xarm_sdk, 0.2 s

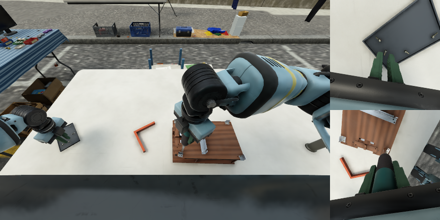R 332 -75 251, 1 -1 -100, -86 -51 0, 33. L 413 514 40, -1 0 -100, 99 -15 -1, 11. Base. Camera 154 0 613, 62 0 -78, 0 -100 0
right.set_servo_cartesian([332.2, -74.6, 250.8, -179.9, -0.6, -59.4])
right.set_gripper_position(252)
left.set_servo_cartesian([413.2, 514.2, 39.5, -179.3, -0.1, 81.4])
left.set_gripper_position(88)
base.move(0.0, 0.0, 0.0)

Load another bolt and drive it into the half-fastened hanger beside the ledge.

right.set_servo_cartesian([329.2, -76.6, 249.8, -179.8, -0.6, -59.4])
right.set_gripper_position(0)
left.set_servo_cartesian([413.1, 514.3, 39.6, -179.3, -0.1, 81.3])
base.move(-0.1, 0.2, 0.0)
